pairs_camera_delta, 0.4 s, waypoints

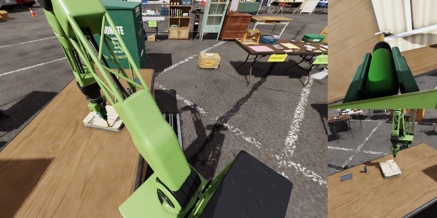R -409 44 843, 0 71 70, 20 -69 70, 33. Base. Camera 790, 0 -71 -71

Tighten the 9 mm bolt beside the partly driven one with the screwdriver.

position x=+0 y=+3 z=+3 rotation rx=+0.0 ry=+0.1 rz=+0.0 grip=-32
